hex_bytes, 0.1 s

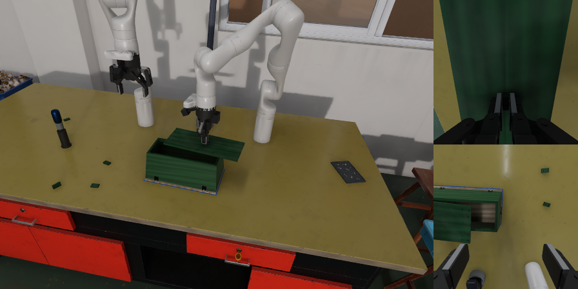R -282 418 899, 0 100 0, -98 0 17, 85. L -19 595 889, 0 100 0, 30 0 95, 7. Camera 809, 3 58 82, 100 -5 0

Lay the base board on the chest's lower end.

8008008008008008000049177E683B7FD8027D1FFF
